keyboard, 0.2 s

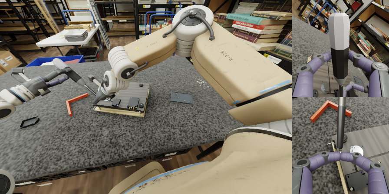R -240 369 352, -60 72 35, 44 -6 90, 0, tips 0 -6 130, 0 6 131. L -357 246 392, 47 4 88, 61 -73 -29, 25, tips 0 21 145, 0 -21 146. Base. Head -29 46. Camera 1256, 0 72 70, 100 0 0

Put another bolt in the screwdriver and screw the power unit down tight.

R> a1 i3 e3 l1 L> x15
